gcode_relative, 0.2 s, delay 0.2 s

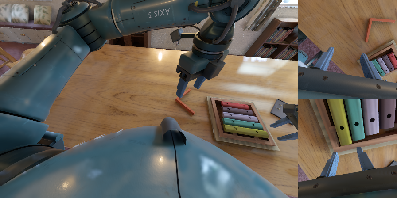R 339 -499 74, 0 0 -100, 100 -1 0, 46. L 339 -75 256, 0 -1 -100, 64 -77 1, 66. Base. Camera 102 13 489, 59 11 -80, 18 -98 0

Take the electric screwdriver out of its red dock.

T1 G91 G1 X1.1 Y25.9 Z31.6
